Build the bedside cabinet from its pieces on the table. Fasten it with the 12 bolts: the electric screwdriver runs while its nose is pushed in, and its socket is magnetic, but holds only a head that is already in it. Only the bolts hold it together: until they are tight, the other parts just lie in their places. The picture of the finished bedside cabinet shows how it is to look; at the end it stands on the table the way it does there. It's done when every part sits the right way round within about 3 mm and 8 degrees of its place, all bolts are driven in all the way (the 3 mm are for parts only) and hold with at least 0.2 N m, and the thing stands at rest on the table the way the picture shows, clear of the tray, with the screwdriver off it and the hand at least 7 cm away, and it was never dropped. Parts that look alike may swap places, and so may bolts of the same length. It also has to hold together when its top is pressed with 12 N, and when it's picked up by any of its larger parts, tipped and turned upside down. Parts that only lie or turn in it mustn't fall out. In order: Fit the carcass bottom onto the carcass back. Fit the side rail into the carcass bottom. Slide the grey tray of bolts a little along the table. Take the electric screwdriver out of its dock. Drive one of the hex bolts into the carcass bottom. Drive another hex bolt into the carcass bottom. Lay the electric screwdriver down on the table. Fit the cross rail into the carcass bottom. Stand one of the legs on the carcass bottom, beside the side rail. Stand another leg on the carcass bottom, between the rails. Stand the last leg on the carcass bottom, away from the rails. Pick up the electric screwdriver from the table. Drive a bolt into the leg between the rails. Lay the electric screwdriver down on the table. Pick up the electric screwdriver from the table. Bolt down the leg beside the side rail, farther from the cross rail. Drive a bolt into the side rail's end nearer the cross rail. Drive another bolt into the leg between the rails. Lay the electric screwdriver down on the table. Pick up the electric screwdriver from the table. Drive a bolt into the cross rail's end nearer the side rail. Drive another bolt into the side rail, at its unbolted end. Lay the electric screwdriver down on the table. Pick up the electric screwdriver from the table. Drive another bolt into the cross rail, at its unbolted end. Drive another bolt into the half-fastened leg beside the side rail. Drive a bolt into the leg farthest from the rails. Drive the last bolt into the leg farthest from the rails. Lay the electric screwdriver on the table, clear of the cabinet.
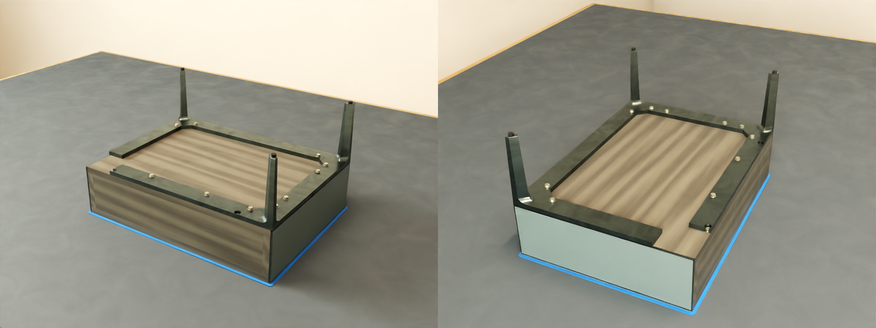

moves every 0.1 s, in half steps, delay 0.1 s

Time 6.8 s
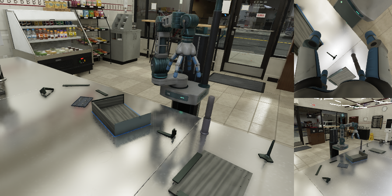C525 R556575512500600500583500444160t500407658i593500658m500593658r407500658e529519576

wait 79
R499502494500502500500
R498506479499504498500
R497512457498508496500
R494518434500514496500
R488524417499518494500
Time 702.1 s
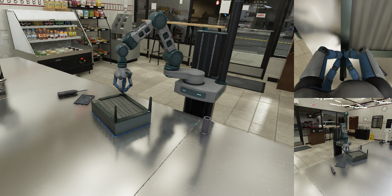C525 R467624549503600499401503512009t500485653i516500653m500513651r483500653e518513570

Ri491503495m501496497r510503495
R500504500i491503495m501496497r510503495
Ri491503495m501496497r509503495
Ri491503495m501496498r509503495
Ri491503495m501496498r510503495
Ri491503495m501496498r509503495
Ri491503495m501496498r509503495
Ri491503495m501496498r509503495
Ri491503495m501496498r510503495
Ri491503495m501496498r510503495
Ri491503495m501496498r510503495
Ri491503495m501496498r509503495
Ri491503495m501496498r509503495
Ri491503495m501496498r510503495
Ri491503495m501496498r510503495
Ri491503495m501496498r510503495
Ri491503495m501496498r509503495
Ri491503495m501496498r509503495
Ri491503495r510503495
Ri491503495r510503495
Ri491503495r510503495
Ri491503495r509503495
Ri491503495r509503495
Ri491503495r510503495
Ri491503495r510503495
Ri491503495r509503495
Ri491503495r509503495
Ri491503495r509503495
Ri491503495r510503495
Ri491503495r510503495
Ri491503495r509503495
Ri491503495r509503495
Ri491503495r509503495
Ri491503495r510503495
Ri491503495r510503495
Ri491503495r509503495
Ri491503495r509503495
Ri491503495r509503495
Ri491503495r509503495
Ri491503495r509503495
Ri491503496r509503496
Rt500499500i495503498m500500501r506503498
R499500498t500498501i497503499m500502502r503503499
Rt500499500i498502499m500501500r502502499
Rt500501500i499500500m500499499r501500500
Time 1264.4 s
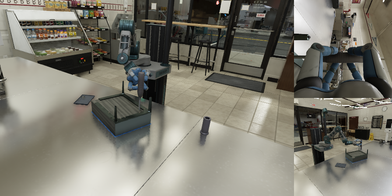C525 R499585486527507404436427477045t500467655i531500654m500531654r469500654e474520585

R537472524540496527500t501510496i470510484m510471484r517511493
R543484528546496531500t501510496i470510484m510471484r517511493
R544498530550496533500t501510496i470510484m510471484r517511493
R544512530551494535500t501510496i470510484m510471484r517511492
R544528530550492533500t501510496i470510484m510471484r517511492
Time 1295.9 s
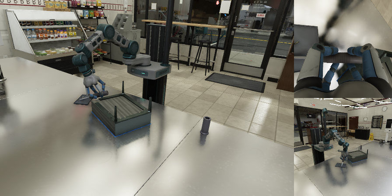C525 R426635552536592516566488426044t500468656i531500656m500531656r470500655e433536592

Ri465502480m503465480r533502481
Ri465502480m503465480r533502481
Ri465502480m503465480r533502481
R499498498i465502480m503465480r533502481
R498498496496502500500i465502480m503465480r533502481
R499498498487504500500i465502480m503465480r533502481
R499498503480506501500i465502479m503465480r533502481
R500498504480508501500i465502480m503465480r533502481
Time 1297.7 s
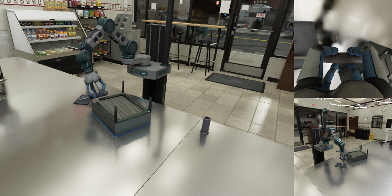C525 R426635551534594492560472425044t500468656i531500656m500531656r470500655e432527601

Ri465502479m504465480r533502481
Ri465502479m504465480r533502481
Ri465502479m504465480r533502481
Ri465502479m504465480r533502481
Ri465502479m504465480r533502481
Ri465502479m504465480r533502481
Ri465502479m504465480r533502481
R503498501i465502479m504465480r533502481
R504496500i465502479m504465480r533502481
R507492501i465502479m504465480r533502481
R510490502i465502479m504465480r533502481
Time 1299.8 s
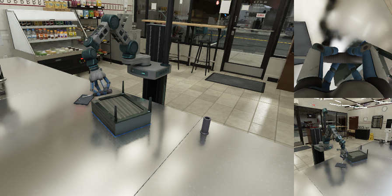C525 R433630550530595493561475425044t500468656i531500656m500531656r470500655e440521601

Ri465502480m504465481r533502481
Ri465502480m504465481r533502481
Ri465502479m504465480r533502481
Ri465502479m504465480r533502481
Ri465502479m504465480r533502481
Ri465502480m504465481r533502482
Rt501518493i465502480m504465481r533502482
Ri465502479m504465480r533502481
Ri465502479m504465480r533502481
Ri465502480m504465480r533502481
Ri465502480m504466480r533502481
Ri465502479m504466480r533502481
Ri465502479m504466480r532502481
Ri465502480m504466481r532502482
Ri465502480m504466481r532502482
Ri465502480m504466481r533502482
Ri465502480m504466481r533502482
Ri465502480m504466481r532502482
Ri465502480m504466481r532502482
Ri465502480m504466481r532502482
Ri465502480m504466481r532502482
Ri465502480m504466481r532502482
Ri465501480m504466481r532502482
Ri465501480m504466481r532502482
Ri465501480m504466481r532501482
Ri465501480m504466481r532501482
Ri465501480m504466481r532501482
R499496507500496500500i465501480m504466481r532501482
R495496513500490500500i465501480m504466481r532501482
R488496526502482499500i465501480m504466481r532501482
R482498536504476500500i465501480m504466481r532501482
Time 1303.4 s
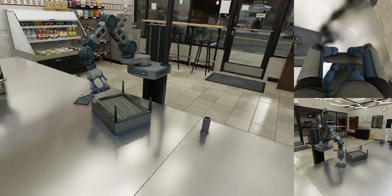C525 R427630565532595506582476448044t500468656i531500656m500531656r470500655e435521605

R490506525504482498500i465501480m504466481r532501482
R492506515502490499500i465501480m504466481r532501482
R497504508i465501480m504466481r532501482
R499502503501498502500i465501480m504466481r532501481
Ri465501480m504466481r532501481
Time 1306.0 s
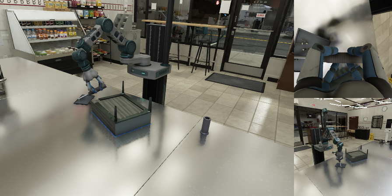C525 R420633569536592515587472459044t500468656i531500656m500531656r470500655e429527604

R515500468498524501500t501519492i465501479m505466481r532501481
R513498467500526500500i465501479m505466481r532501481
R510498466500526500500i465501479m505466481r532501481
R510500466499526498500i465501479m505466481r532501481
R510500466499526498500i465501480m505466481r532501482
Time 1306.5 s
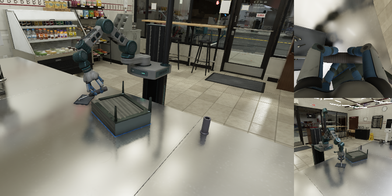C525 R424633560539592506575472440044t500468656i531500656m500531656r470500655e430529601

R507500465500526500500i465501480m505466481r532501482
R505500464498526501500i465501480m505466481r532501482
R501500466498524501500i465501480m505466481r532501482
R499498476499516498500i465501480m505466481r532501482
R499498485499508498500i465501479m505466481r532501481
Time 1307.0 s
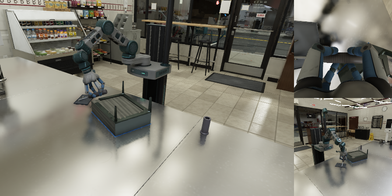C525 R425633551538592497561473426044t500468656i531500656m500531656r470500655e430530599

R498498492i465501480m505466481r532501482
Ri465501480m505466481r532501482
R501496502i465501480m505466481r532501482
R502492504500500500500i465501479m505466481r532501482
R508490503i465501479m505466481r532501482
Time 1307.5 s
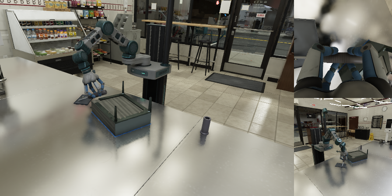C525 R425633550538592496560472425044t500468656i531500656m500531656r470500655e430530599

R515490499502500504500t501519492i465501480m505466481r532501482
R528498488501500506500t501519492i465501480m505466481r532501482
R534504479500500509500t501519492i465501480m505466481r532501482
R523504484t501519492i465501479m505466481r532501482
Rt501519492i465501479m505466481r532501482
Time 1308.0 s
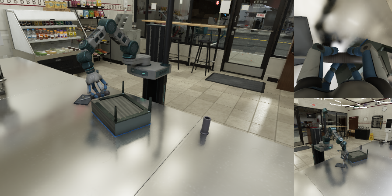C525 R430633547534594497561475425044t500468656i531500656m500531656r470500655e435528597

R498498501t501519492i465501479m505466481r532501482
Rt501519492i465501480m505466481r532501482
Rt501519492i465501480m505466481r532501482
Rt501519492i465501479m505466481r532501482
Rt501519492i465501479m505466481r532501482
Rt501519492i465501479m505466481r532501482
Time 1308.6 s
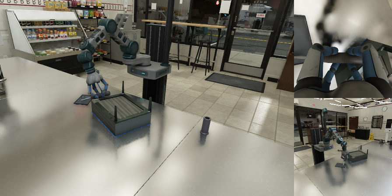C525 R431633547534594497561475425044t500468656i531500656m500531656r470500655e436527597

Rt501519492i465501479m505466481r532501482
Rt501519492i465501479m505466481r532501482
Rt501519492i465501479m505466481r532501482
Rt501519492i465501479m505466481r532501482
Rt501519492i465501479m505466481r532501482
Rt501519492i465501479m505466481r532501482
Rt501519492i465501479m505466481r531501482
Rt501519492i465501479m505466481r531501482
Rt501519492i465501479m505466481r531501482
R498498501t501519492i465501479m505466481r531501482
R489502501t501519492i465501479m505466481r531501482
R482506500500502500500t501519492i465501479m505466481r531501482
R485508501t501519492i465501479m505466481r531501482
R494508501t501519492i465501479m505466481r531501482
Rt501519492i465501479m505466481r531501482
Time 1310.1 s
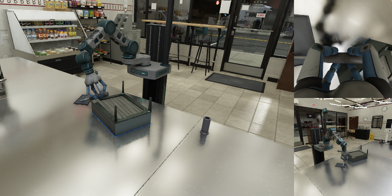C525 R428635547534594496560475424044t500468656i531500656m500531656r470500655e434529596

Rt501519492i465501479m505466481r531501482
Rt501519492i465501479m505466481r531501482
Rt501519492i465501479m505466481r531501482
Rt501519492i465501479m505466481r531501482
Rt501519492i465501479m505466481r531501482
Rt501519492i465501479m505466481r531501482
Rt501519492i465501479m505466481r531501482
Rt501519492i465501479m505466481r531501482
Rt501519492i465501479m505466481r531501482
Rt501519492i465501479m505466481r531501482
Rt501519492i465501479m505466481r531501482
Rt501519492i465501479m505466481r531501482
Rt501519492i465501479m505466481r531501482
Rt501519492i465501479m505466481r531501482
R497498499t501519492i465501479m505466481r531501482
R496498500t501519492i465501479m505466481r531501482
R495500503t501519492i465501479m505466481r531501482
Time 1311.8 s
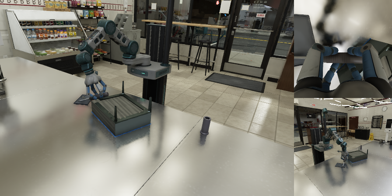C525 R428635547534594496560476424044t500468656i531500656m500531656r470500655e434529596

R495498503t501519492i465501479m505466481r531501482
R494498501t501519492i465501479m505466481r531501482
R494496501t501519492i465501479m505466481r531501482
Rt501519492i465501479m505466481r531501482
R498498501499500498500t501519492i465501479m505466481r531501482
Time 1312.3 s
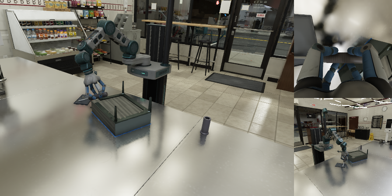C525 R426635547534594497560475424044t500468656i531500656m500531656r470500655e433530597

Rt501519492i465501479m505466481r531501482
R500498500t501519492i465501479m506466481r531501482
Rt501519492i465501479m506466481r531501482
Rt501519492i465501479m506466481r531501482
Rt501519492i465501479m506466481
Rt501519492i465501479m506466481
Rt501519492i465501479m506466481
Rt501519492i465501479m506466481
Rt501519492i465501479m506466481
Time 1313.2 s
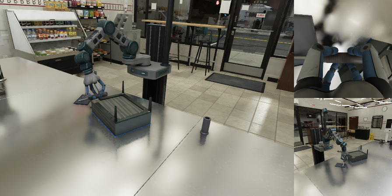C525 R426635547534594496560475424044t500468656i531500656m500531656r470500655e433530597

Rt501519492i465501479m506466481
Rt501519492i465501479m506466481
Rt501519492i465501479m506466481
Rt501519492i465501479m506466481
R499498503501498497500t501519492i465501479m506466481
R499498507501496497500t501519492i465501479m506466481
R498500505504496500500t501519492i465501479m506466481
R499498503511494499500t501519492i465501479m506466481
R499498498515494499500t501519492i465501479m506466481
R499500498517494498500m506466482r531501483
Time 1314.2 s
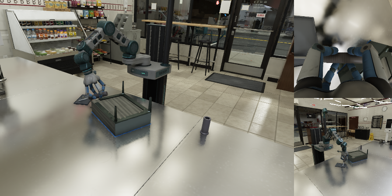C525 R426634548535594501563477425044t500468656i531500656m500531656r470500655e433532595

R501500497517494498500t501519492i465501479m506466481r531501483
R501500497515494499500t501519492i465501479m506466481r531501483
R499500498511496499500t501519492i465501479m506466481r531501483
Rt501519492i465501479m506466481r531501483
Rt501519492i465501479m506466481r531501483
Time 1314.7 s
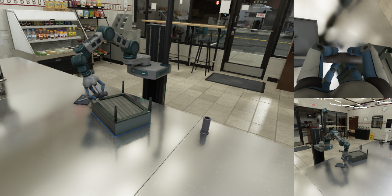C525 R426635548536592516566487426043t500468656i531500656m500531656r470500655e433539590

Rt501519492i465501479m506466481r531501483
Rt501519492i465501479m506466481r531501483
Rt501519492i465501479m506466481r531501483
Rt501519492i465501479m506466481r530501483
Rt501519492i465501479m506466481r530501483
Rt501519492i465501479m506466481r530501483
Rt501519492i464501479m506466481r530501483
Rt501519492i464501479m506466481r530501483
Rt501519492m506466481r530501483
Rt501519492m506466481r530501483
R500498500496502500500t501519492m506466481r530501483
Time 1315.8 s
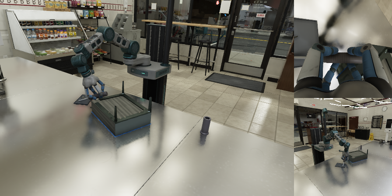C525 R426635548536592516566487426043t500468656i531500656m500531656r470500655e433539590

R499498498489506501500t501519492m506466481r530501483
R498498496482510500500t501519492m506466481r530501483
R497500499480510501500t501519492m506466481r530501483
R499500503480508501500t501519492m506466481r530501483
R499498503480508501500t501518492i464501479m506466481r530501483
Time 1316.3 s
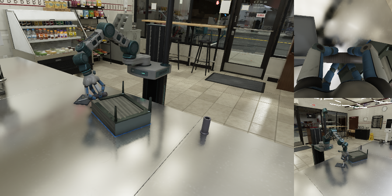C525 R426635547535594500561477424043t500468656i531500656m500531656r470500655e433532595

R499498503482506500500t501518492i464501479m506466481r530501483
Rt501518492m506466481r530501483
Rm506466481r530501483
Ri464501479m506466481r530501483
Ri464501479m506466481r530501483
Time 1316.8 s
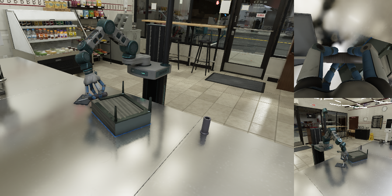C525 R426635547534594492559472425043t500468655i531500656m500531656r470500655e433529598

Ri464501479m506466481r530501483
Ri464501479m506466481r530501483
Ri464501479m506466481r530501483
Ri464501479m506466481r530501483
Ri464501479m506466481r530501483
Ri464501479m506466481r530501483
Ri464501479m506466481r530501483
Ri464501479m506466481r530501483
R499498503i464501479m506466481r530501483
R500496509500498500500t501518493i464501479m506466481r530501483
R502496513496498500500t501518493i464501479m506466481r530501483
R500496509488502499500i464501479m506466481r530501483
R500498504482506500500t501518492i464501479m506466481r530501483
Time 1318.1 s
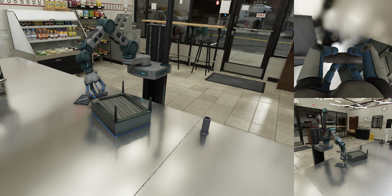C525 R426635548534593488560469426043t500468656i531500656m500531656r470500655e433527600

R499498503480508501500t501518492i464501479m506466481r530501483
R500498504480508501500t501518492i464501479m506466481r530501483
R500498504480508501500i464501479m506466481r530501483
R501498502483506502500t501518493i464501479m506466482
Rt501518493i464501479m506466482
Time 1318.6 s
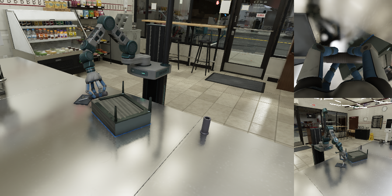C525 R426635549531590470555457429043t500468655i531500656m500531656r470500655e432523606

R500498500i464501479m506466481r530501483
Rt501518492i464501479m506466481r530501483
Rt501518492i464501479m506466481r530501483
Rt501518493i464501479m506466482
Rt501518493i464501479m506466482
Rt501518493i464501479m506466482
Rt501518493m506466482
Rt501519493m506466482
Rt501519493m506466482
Rt501519492m506466481
Rt501519492m506466481
R499498503t501519492m506466482
R500498504t501519492m506467482
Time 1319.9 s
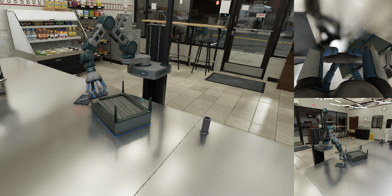C525 R426635548531590469555457429043t500468656i531500656m500531656r470500655e432522606

R501500506496502500500t501519492m506467482
R500500504487504500500t501519492m506467482
R498498505480506501500t501519492m506466482
R497498504480508501500t501519492m506466482r530501484
R499500503480508501500t501519492m506467482
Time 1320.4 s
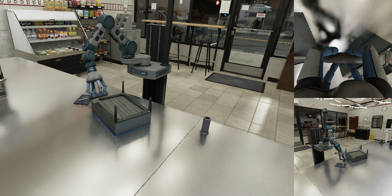C525 R426635549530587461554451431043t500468656i531500656m500531656r470500655e430521609

R501500502480508501500t501519492m506467482
R502498504484506499500t501519492m507467482
Rt501519492m507467482
Rt501519492m507467482
R500500500t501519492m507467482
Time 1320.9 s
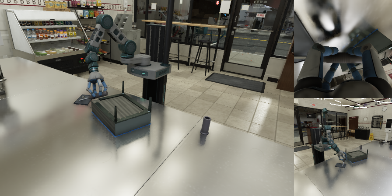C525 R426634549526581447550442436043t500468656i531500656m500531656r470500655e428521613

Rt501519492m507467482
Rt501519492m507467482
Rt501519492m507467482
Rt501519492m507467482
Rt501519492m507467482
Rt501519492m507467482
Rt501519492m507467482
Rt501519492m507467482
Rt501519492m507467482
R499498498t501519492m507467482
R498498496500502500500t501519492m507467482
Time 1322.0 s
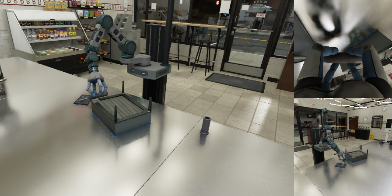C525 R426635549526581448551442436043t500468656i531500656m500531656r470500655e428521612

R497500499494506501500t501519492m507467482
R499500503487508500500t501519492m507467482
R498500505482508500500t501519492m507467482
R500500504480506501500t501519492m507467482
R500502504478506500500t501519492m507467482
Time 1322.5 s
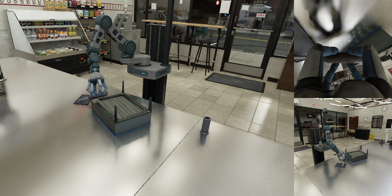C525 R426635549522576439548437439043t500468656i531500656m500531656r470500655e425522614

R502502504479508499500t501519492m507467482
R499502503487506500500t501519492m507467482
Rt501519492m507467482
Rt501519492m507467482
R501498502499500498500t501519492m507467482r529501484
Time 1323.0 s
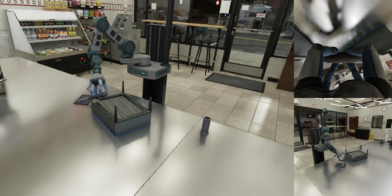C525 R426635549519568429546430446043t500468656i531500656m500531656r470500655e420526616

Rt501519492m507467482
Rt501519492m507467482
R500500500t501519492m507467482
Rt501519492m507467482
Rt501519492m507467482
Rt501519492m507467482
Rt501519492m507467482
Rt501519492m507467482
Rt501519492m507467482
Rt501519492m507467482
R503498501504498498500t501519492m507467482
R506498499510496497500t501519492m507467482
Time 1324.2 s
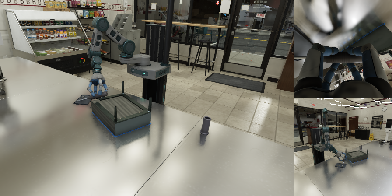C525 R426635549519568429546430446043t500468656i531500656m500531656r470500655e420526616

R505498497514496497500t501519492m507467482
R503496496517494498500t501519492m507467482
R501496497517494498500t501519492m507467482
R499496498516494496500t501519492m507467482
R499498498516494496500t501519492m507467482
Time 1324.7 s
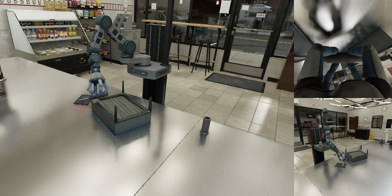C525 R427635549523577440548437439043t500468656i531500656m500531656r470500655e425522614

R498498496517494498500t501519492m507467482
R501498497513496498500t501519492m507467482
Rt501519492m507467482
Rt501519492m507467482
R500498500500500500500t501519492m507467482
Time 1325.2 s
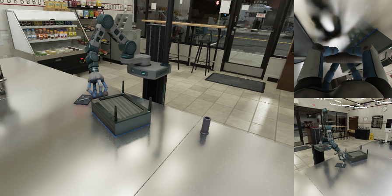C525 R427635549526582449550443434043t500468656i531500656m500531656r470500655e429521612

Rt501519492m507467482
Rt501519492m507467482
Rt501519492m507467482
Rt501519492m507467482
Rt501519492m507467482
Rt501519492m507467482
Rt501519492m507467482
Rt501519492m507467482
Rt501519492m507467482
Rt501519492m507467482
Rt501519492m507467482
R501494502t501519492m507467482
R504490500t501519492m507467482
R507488501t501519492m507467482
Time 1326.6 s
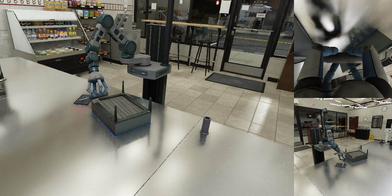C525 R427634549526582449550443434043t500468656i531500656m500531656r470500655e429520612

R513486503499500503500t501519492m507467482
R517482503500500504500t501519492m507467482
R521482503500500504500t501519492m507467482
R521488503500500504500t501519492m507467482
R519492502t501519492m507467482
